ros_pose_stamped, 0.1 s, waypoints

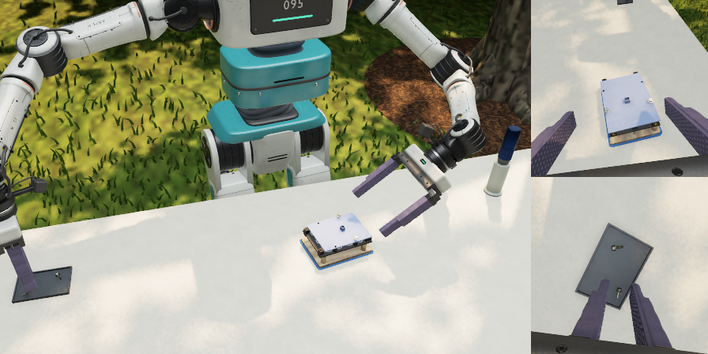R 356 -677 37, 14 4 -99, 97 19 14, 30. L 480 63 106, -6 -79 -61, -100 8 0, 128. Base. Camera 1190 -456 831, -75 28 -60, 35 94 0
right_pose: {position: {x: 0.3560, y: -0.6768, z: 0.0372}, orientation: {x: 0.634, y: 0.770, z: 0.059, w: 0.042}}
right_gripper: {position: 0.0302}
left_pose: {position: {x: 0.4803, y: 0.0627, z: 0.1059}, orientation: {x: 0.609, y: -0.659, z: 0.301, w: 0.323}}
left_gripper: {position: 0.1280}
base: {forward: 0.0000, left: 0.0000, turn_left: 0.000}

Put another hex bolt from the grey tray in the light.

right_pose: {position: {x: 0.3561, y: -0.6772, z: 0.0340}, orientation: {x: 0.634, y: 0.770, z: 0.057, w: 0.044}}
left_pose: {position: {x: 0.4799, y: 0.0621, z: 0.1058}, orientation: {x: 0.609, y: -0.660, z: 0.300, w: 0.323}}
base: {forward: 0.0003, left: -0.0001, turn_left: 0.000}
